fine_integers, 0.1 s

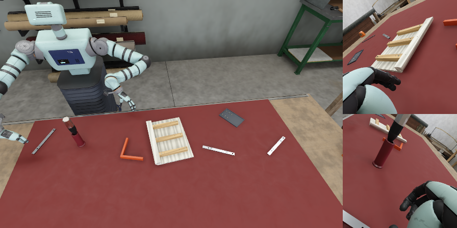R 652 -186 102, -17 13 -98, 49 87 3, 16, tips 14 20 91, 14 59 91, 5 37 62. L 453 365 77, 20 -6 -98, -45 -89 -4, 81, tips 13 11 103, 20 -89 104, 5 -89 105. Base. Camera 1335 522 981, -65 11 -75, 15 99 1
65228,-18576,10214,-7380,-28477,-1278,1563,1410,1966,9057,1402,5905,9118,500,3673,6204,45307,36542,7735,30232,-7325,3315,8060,1286,1055,10324,1992,-8919,10418,495,-8906,10536,0,0,0

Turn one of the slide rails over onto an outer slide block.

65046,-18422,10343,-7387,-28495,-1261,1610,1368,1910,9066,1367,5915,9119,499,3675,6216,45169,36711,7739,30226,-7321,3328,8060,1263,1064,10340,1990,-8947,10430,501,-8857,10554,1409,-1238,-18
